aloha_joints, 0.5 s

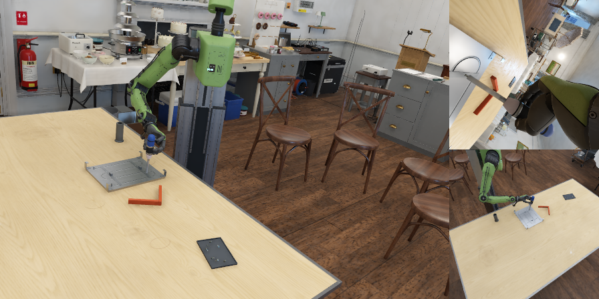R joints -29 35 114 -2 -59, 446 -301 907, 89 -42 -15, 41 91 -11, 26, tips 17 28 123, 24 69 125, 7 69 125, -10 43 56. Torso joints 748. Base. Camera 2054 -379 1657, -89 23 -40, 18 97 15
[-0.510, 0.609, 1.988, -0.041, -1.033, 0.27, 0.017, 0.028, 0.123, 0.024, 0.069, 0.125, 0.007, 0.069, 0.125, -0.010, 0.043, 0.056, 0.748, 0.000, 0.000, 0.000]

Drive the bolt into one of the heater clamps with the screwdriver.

[-0.530, 0.637, 1.951, 0.071, -1.010, 0.12, 0.018, 0.054, 0.114, 0.022, 0.054, 0.121, 0.006, 0.057, 0.120, -0.010, 0.042, 0.056, 0.748, 0.000, 0.000, -0.001]
